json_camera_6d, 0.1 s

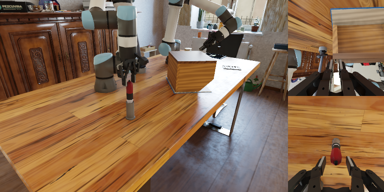R -67 -73 828, -1 90 43, -60 34 -73, 52. L 433 -353 1351, -79 58 21, 6 41 -91, 13. Camera 489, 1 -90 -43
{"right": {"position": [-0.067, -0.073, 0.828], "rotation": [0.804, 0.261, -0.535, -0.595, 0.343, -0.727], "gripper": 0.052}, "left": {"position": [0.433, -0.353, 1.351], "rotation": [0.612, 0.706, 0.355, 0.060, 0.406, -0.912], "gripper": 0.013}}

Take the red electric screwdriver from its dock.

{"right": {"position": [-0.067, -0.053, 0.836], "rotation": [0.804, 0.258, -0.536, -0.595, 0.341, -0.728], "gripper": 0.052}, "left": {"position": [0.433, -0.353, 1.351], "rotation": [0.611, 0.707, 0.357, 0.060, 0.408, -0.911], "gripper": 0.013}}
